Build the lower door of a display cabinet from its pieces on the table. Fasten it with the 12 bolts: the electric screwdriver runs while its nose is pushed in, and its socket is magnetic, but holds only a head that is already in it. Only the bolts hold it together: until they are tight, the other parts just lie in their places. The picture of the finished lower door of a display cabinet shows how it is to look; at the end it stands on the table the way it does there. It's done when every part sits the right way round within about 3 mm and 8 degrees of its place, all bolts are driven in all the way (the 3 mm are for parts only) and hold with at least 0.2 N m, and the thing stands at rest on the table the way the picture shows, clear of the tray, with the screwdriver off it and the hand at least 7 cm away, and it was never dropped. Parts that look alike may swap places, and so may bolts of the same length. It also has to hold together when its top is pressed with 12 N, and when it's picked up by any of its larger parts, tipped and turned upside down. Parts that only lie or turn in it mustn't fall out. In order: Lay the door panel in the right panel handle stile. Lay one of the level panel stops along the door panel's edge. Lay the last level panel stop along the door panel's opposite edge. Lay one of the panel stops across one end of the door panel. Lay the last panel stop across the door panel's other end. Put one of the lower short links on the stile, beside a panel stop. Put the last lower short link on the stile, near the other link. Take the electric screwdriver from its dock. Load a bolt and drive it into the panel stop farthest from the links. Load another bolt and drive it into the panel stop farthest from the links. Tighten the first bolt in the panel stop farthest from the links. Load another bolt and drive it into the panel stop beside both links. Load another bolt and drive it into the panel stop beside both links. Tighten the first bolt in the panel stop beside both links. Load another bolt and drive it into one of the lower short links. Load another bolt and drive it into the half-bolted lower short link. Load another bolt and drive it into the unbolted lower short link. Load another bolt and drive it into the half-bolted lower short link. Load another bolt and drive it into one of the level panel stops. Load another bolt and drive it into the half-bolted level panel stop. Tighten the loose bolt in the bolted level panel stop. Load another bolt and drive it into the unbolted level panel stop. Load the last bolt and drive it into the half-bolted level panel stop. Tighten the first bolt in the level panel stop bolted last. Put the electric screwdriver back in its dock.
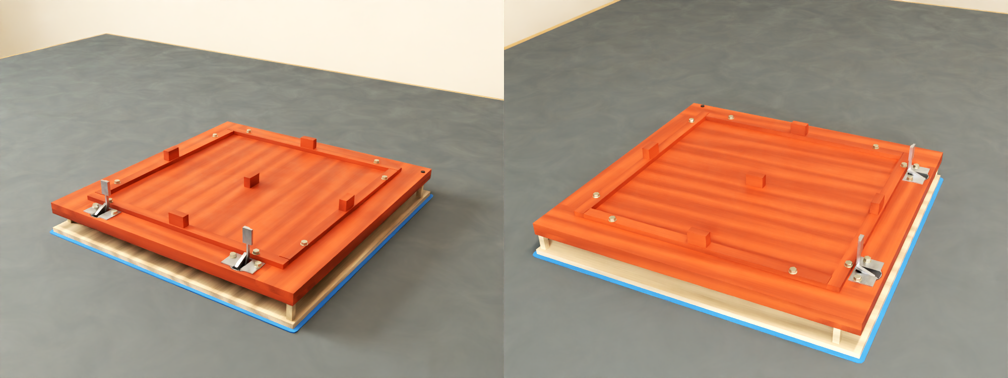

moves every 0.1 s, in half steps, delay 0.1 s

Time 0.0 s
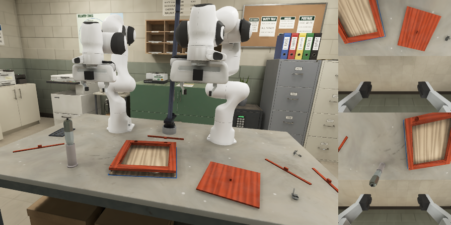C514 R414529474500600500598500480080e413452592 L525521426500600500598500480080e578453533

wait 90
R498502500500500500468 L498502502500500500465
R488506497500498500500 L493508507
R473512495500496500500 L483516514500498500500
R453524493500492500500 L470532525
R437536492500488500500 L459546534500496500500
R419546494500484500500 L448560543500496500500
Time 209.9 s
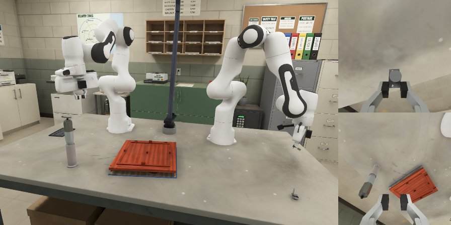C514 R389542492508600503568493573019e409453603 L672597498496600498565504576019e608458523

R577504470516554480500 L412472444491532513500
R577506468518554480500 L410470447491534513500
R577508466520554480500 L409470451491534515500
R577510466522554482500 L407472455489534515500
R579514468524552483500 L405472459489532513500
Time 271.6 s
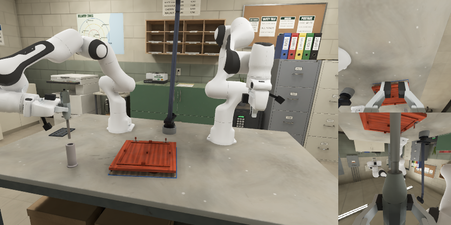C514 R390546459593517533466500594034e389478527 L589547453500600500481500402019e592453565

R547492509500506500500 L457482508500498500536
R567490511498508502500 L439476512
R588488513498512502500 L421470514500496500500
R598490514500514500500 L411466515
R602494518500514500500 L405466515500496500500e491502513
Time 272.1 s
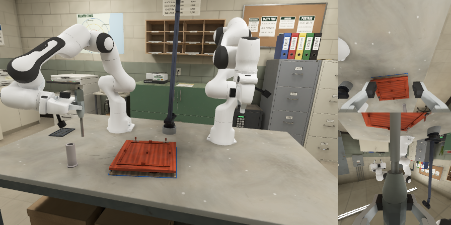C514 R407544462595517526474500597034e395469534 L574541455500600500483500401063e592454569

R604498520498514502500 L403466516
R604500520498514502500 L403468516500498500500
R604502520500514500500 L403470518500496502500
R602506520500516500500 L401470518500496502500
R602510518500516502500 L399470518
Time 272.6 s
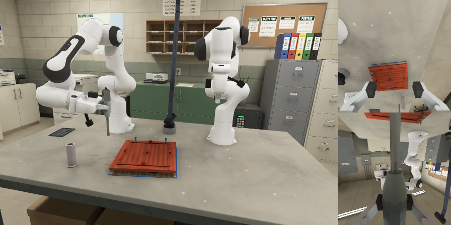C514 R435544467598516513486500599034e403460547 L548532460500600500487500401063e590454570

R602514518500514502500 L399472516500498502500
R600514518498514500500 L403474516502496502500
R590514515498514500500 L401474514500496500500
R576516513500512500500 L401476514500496500500
R553512509500508500500 L399478514
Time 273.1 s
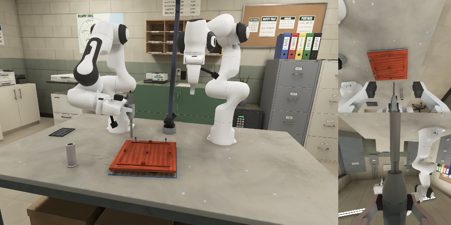C514 R460548472599517501499501600034e409456556 L522525464500600500490500400063e587453565

R535508507500506500500 L401478514500498502500
R516502500 L401480516500496502500
R506500499 L401480516
L401484516500498500500
L401486516500496500500
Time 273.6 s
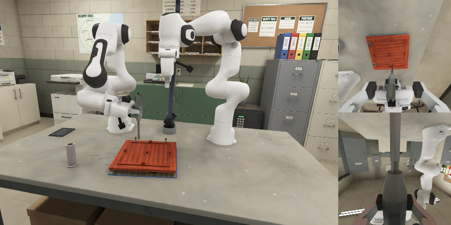C514 R467550473599517497503501600034e412455558 L495519468500600500494500400063e580451554

L399492516
L401496516500498502500
L411506517500498502500
L425516514500498502500
L447524509500498502500
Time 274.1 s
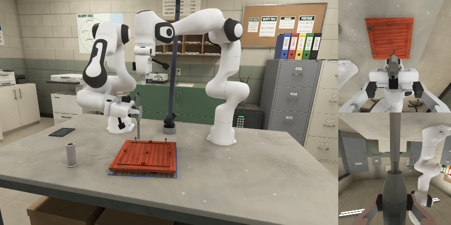C514 R467550473599517497503501600034e412455558 L470518472500600500497500400063e571453540

L466526505
L482522502
L494518499500500500500
L500510500
hold
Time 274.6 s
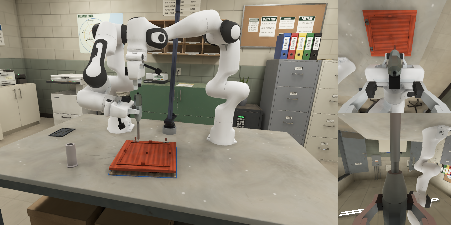C514 R466550473599517497503501600034e412455558 L464524473500600500498500400063e566455534

hold
hold
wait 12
L500500500500500500492
L500506500
L500512500
